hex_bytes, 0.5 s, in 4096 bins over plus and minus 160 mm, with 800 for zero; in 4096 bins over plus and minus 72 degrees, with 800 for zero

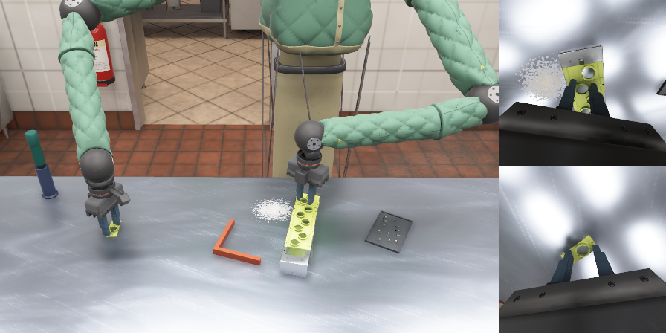R -399 861 969, 0 100 -1, -37 -1 -93, 38. L 160 818 1042, 0 100 0, 81 0 -59, 25. Base. Camera 877, 0 56 83, 100 0 0

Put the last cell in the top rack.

8027FE80F800800800A877E5804813800800800D38800800800
